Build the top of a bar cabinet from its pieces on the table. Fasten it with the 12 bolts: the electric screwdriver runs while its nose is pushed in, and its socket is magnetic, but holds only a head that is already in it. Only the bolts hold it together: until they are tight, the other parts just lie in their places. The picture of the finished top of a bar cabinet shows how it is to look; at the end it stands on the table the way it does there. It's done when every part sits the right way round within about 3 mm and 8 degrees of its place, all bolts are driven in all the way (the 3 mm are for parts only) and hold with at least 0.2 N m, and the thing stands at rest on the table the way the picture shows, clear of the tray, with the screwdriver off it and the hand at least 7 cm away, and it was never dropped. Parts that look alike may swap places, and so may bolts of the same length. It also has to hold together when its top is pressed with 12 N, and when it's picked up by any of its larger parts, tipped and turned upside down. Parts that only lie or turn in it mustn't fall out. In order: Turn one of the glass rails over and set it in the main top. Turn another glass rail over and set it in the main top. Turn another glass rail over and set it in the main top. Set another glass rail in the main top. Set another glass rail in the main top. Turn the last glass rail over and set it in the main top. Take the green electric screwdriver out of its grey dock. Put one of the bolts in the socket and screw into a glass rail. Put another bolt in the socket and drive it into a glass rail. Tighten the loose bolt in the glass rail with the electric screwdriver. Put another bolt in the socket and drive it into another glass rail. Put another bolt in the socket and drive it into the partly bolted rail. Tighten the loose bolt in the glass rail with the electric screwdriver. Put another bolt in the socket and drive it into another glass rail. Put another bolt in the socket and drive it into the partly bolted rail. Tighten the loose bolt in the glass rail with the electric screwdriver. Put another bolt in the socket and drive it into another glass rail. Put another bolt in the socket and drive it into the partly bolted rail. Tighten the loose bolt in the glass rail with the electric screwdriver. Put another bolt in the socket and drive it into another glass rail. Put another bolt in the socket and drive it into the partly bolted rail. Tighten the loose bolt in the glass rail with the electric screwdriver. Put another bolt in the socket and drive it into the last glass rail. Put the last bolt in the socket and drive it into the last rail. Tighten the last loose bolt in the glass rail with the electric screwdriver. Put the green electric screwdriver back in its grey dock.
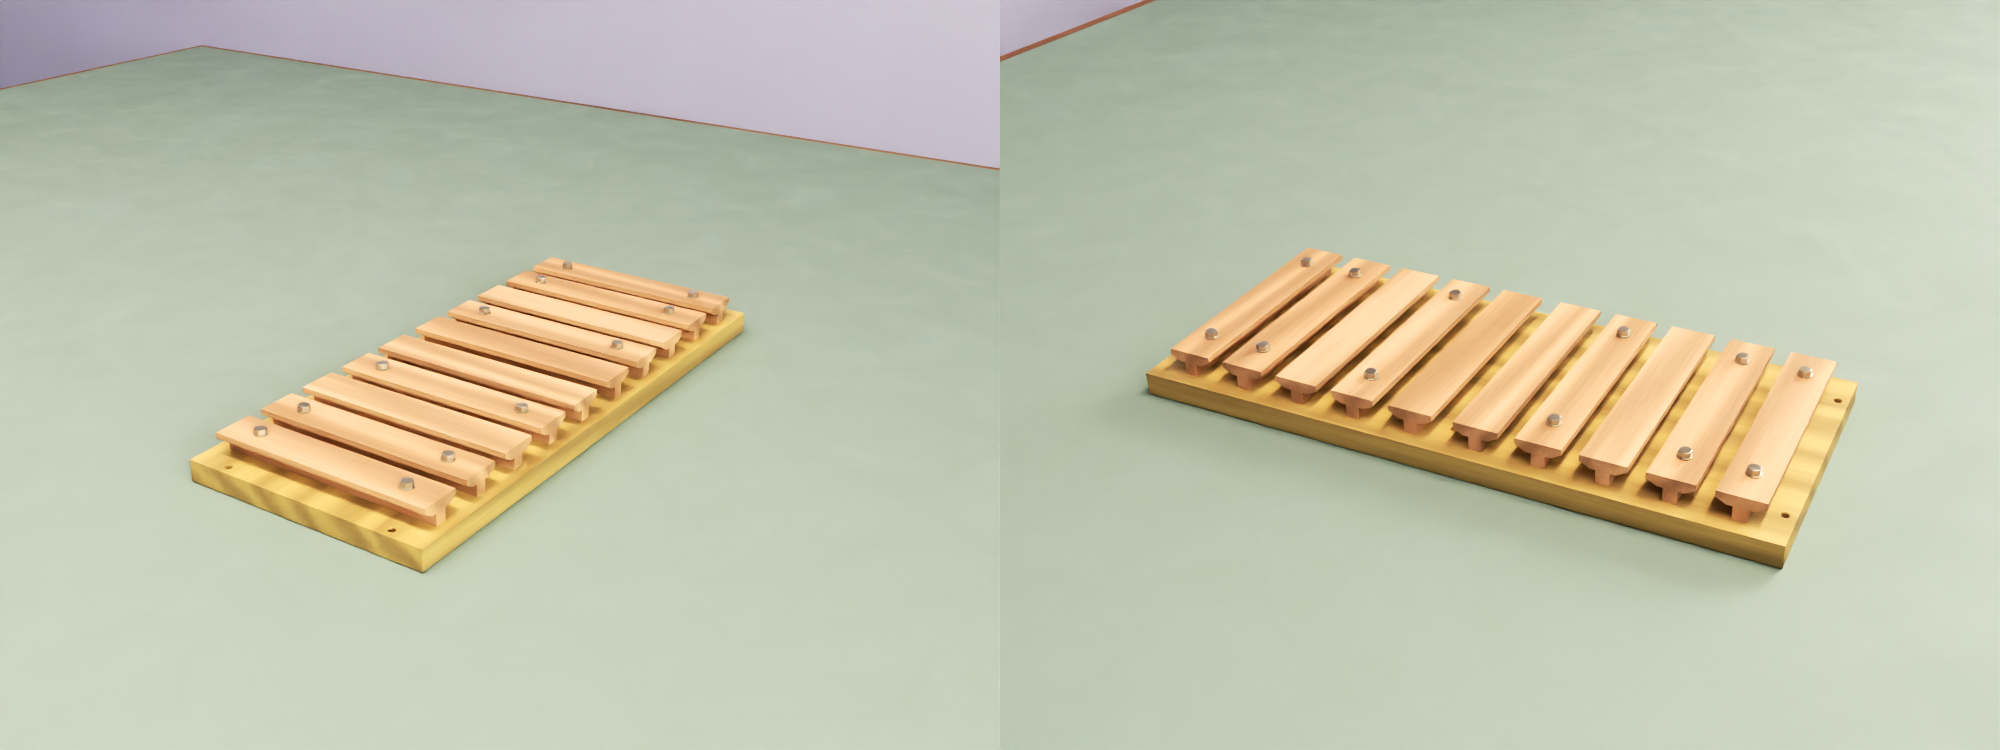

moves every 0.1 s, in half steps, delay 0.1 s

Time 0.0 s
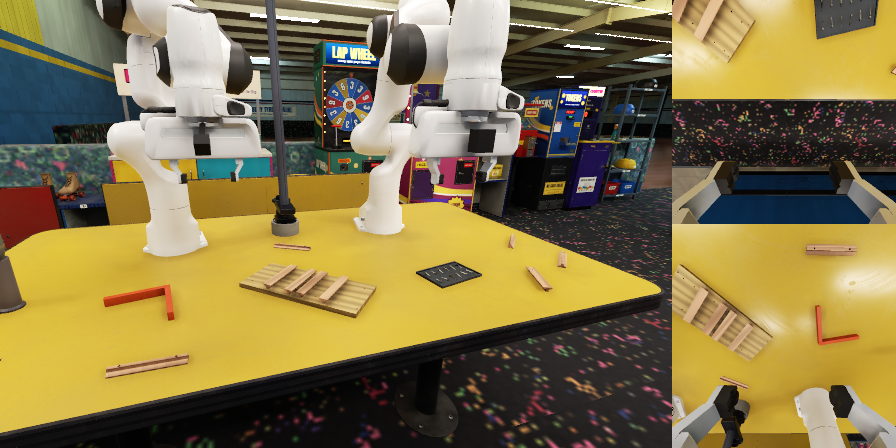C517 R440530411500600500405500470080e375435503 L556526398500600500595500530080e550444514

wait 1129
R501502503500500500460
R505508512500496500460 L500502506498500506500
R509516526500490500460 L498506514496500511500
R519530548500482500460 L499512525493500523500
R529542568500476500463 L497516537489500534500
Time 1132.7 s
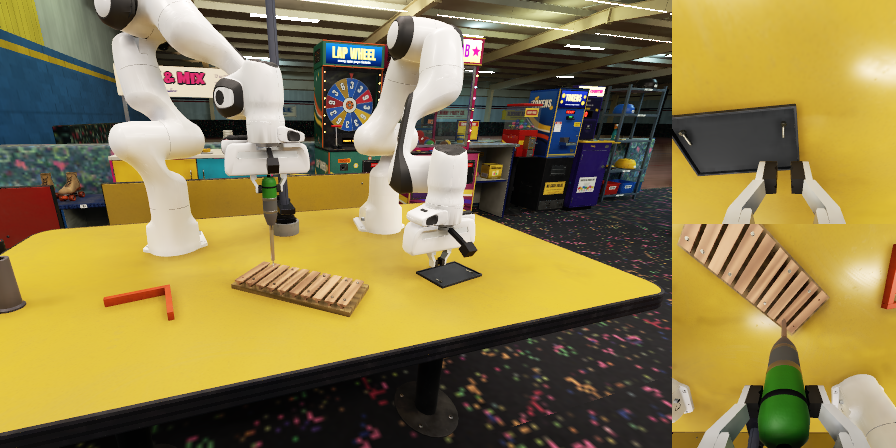C517 R460544453500600500405500469036e370435506 L567589446500600500408500460012e564447513

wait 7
R498502499
R498508499
R498510499
R500508500
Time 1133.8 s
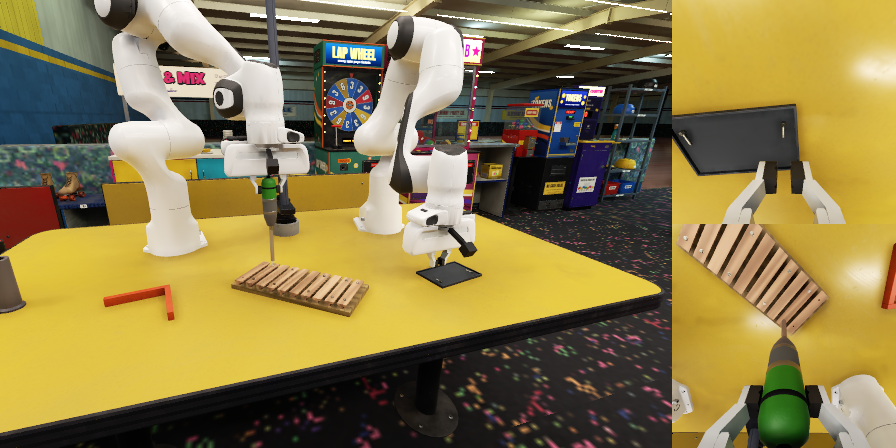C517 R460545453500600501405500469036e371435506 L567589446500600500408500460012e564447513

R500504500
R500502500
R500500500
hold
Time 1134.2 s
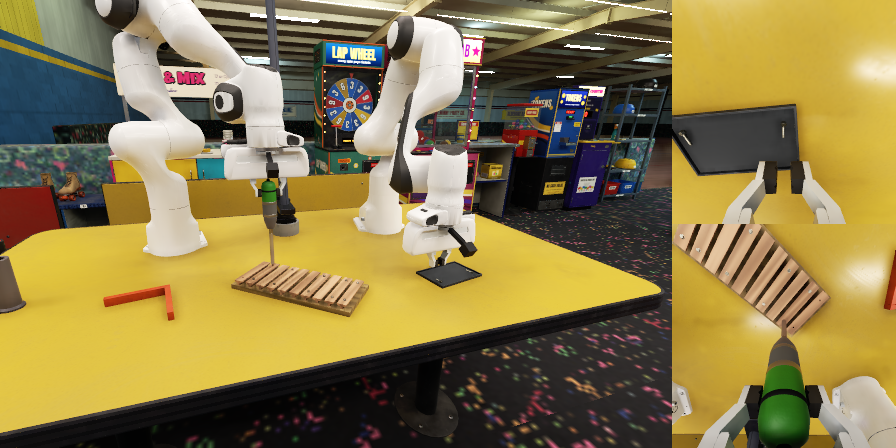C517 R460546453500600501405500469036e371435505 L567589446500600500408500460012e564447513

R500500500
hold
hold
hold
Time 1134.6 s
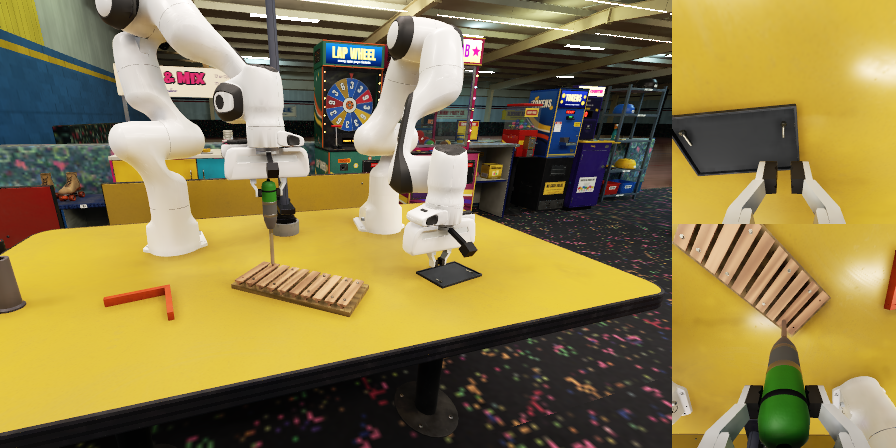C517 R460546453500600501405500469036e371435505 L567589446500600500408500460012e564447513

hold
hold
hold
hold
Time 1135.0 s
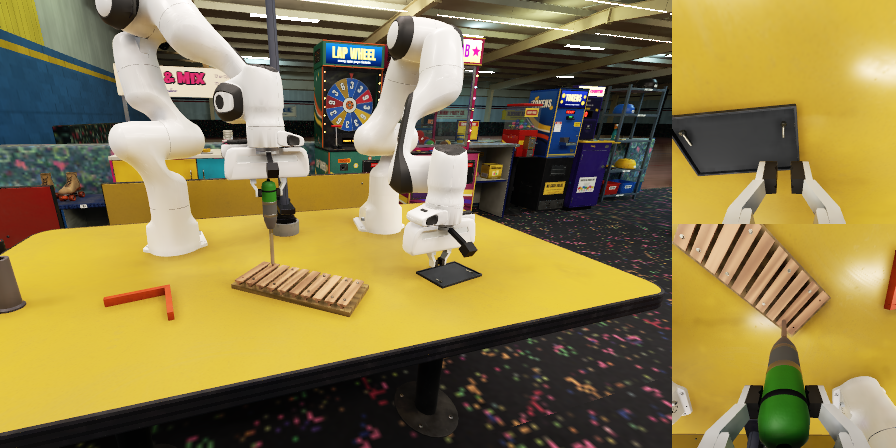C517 R460546453500600501405500469036e371435505 L567589446500600500408500460012e564447513

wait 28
R502500501
R501500503
hold
hold
hold
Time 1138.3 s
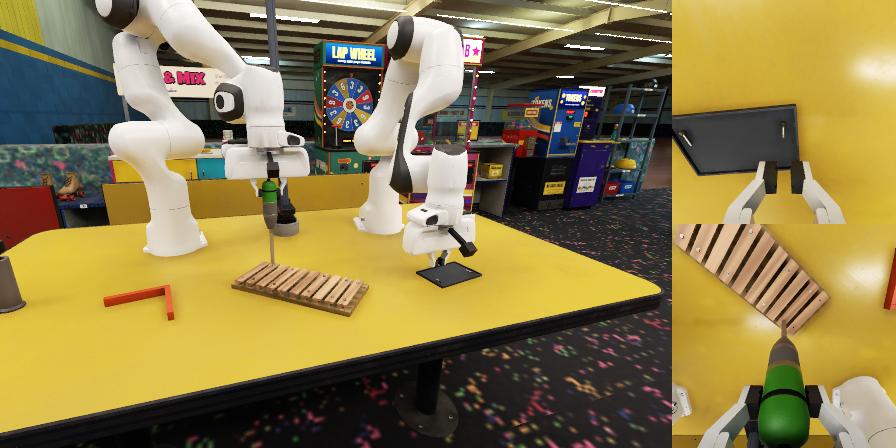C517 R460546454500600500405500469036e371435505 L567589446500600500408500460012e564447513

hold
hold
hold
hold
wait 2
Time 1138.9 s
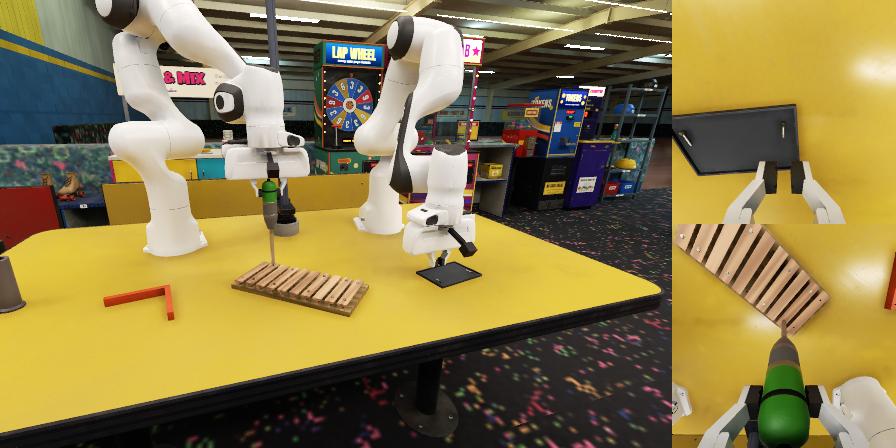C517 R460546454500600500405500469036e371435505 L567589446500600500408500460012e564447513

hold
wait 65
L500502500
L504510495498500506500
L505522491495502511500
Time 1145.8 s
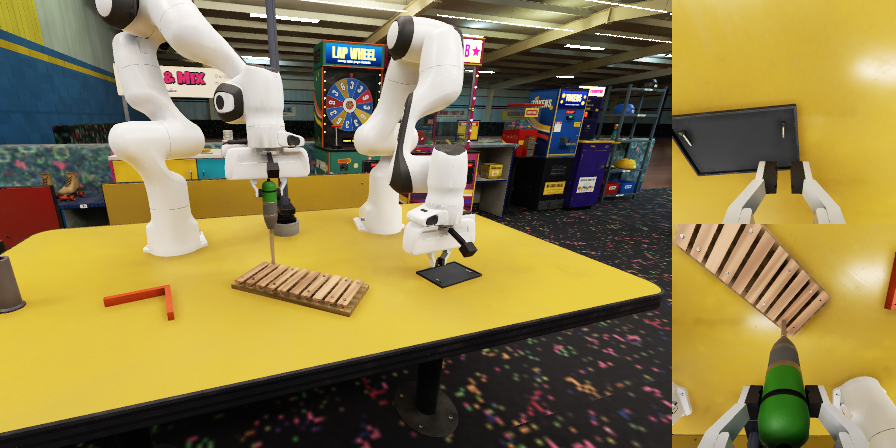C517 R460546454500600500405500469036e371435505 L567589446500600500408500461012e565447512

L506534487493502515500
L503540484493502515500
L504534489495502511500
L501524496
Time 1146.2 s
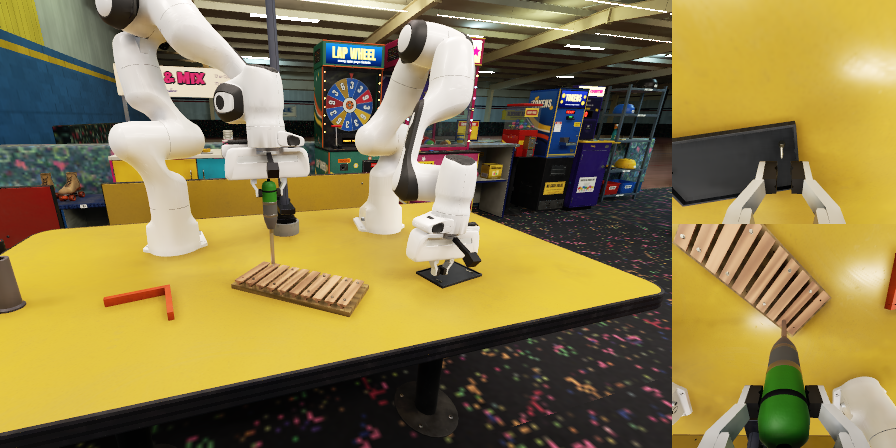C517 R460546454500600500405500469036e371435505 L568595443491600496408490462012e572452508

L501512498
hold
L502502501
hold
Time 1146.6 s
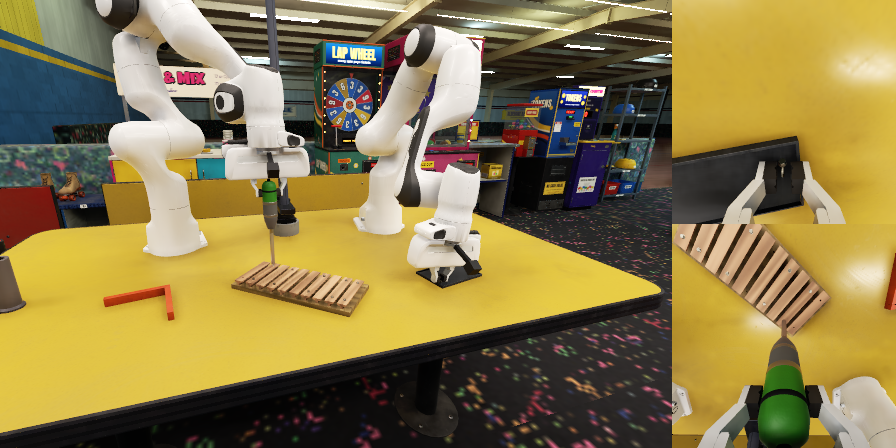C517 R460546454500600500405500469036e371435505 L568598442489599495408488463012e574455506

hold
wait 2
L502502501501500498495
hold
hold
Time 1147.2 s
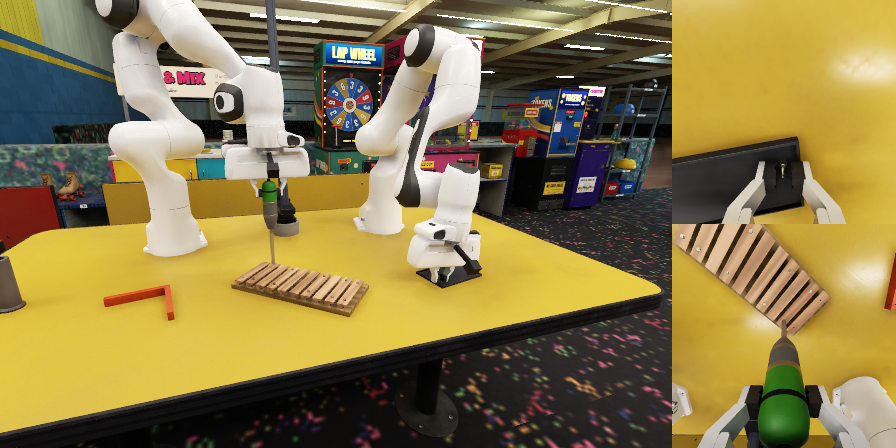C517 R460546454500600500405500469036e371435505 L568598442489599495408488463012e574455506

L501504503502498501500
L499502502
L501502503503500497497
L505500504505500491500
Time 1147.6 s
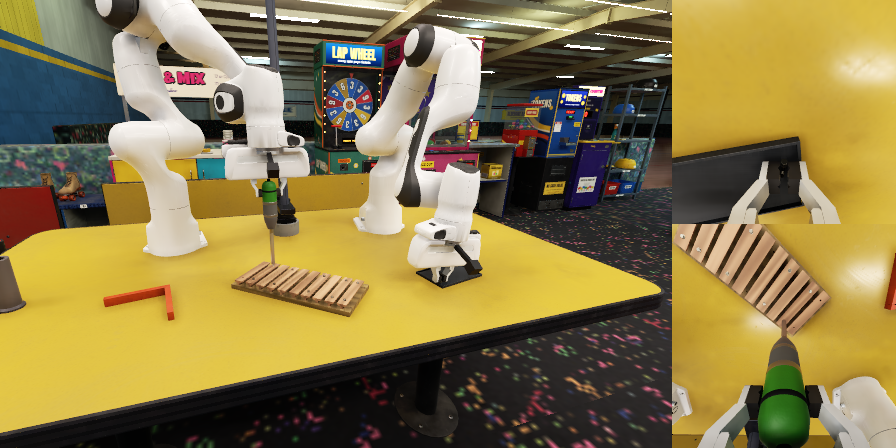C517 R460546454500600500405500469036e371435505 L568598443489599495408488462006e574455506

L507500504507500485500
L509500505507500483506
L504500501504502489500
hold
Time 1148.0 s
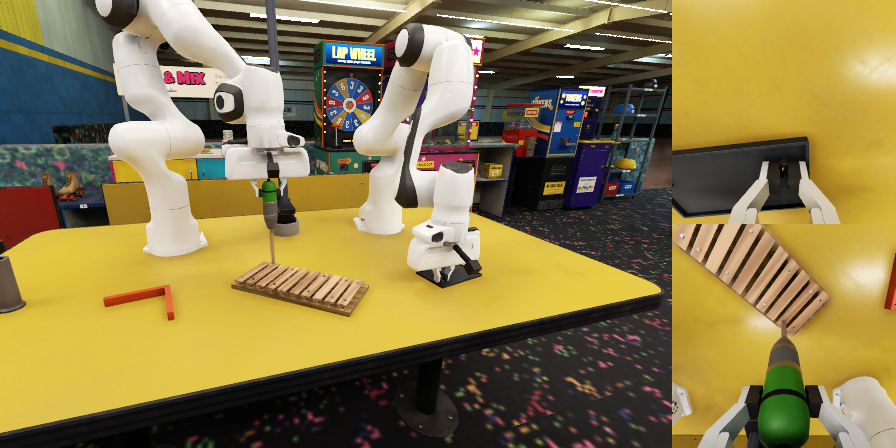C517 R460546454500600500405500469036e371435505 L570598443500600500408499462006e567453504

L500500500501500498500
hold
hold
hold
hold
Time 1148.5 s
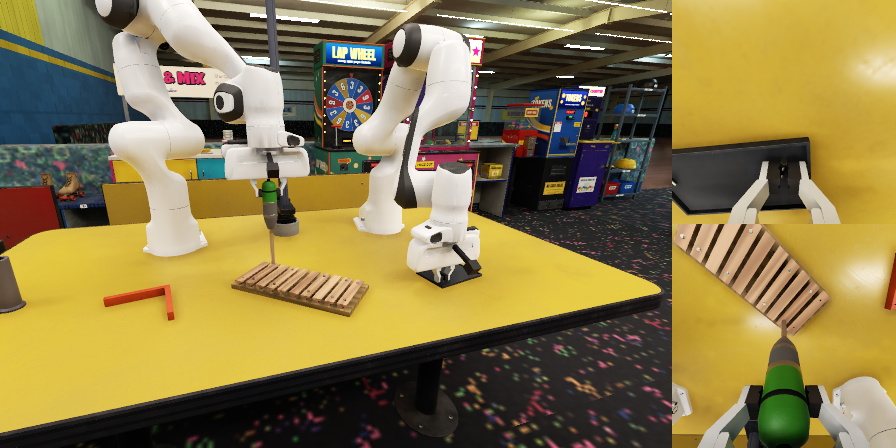C517 R460546454500600500405500469036e371435505 L570598443500600500408500462006e566453504

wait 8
L500500500500500500514
L500500500500500500504
L499500502
L494498505
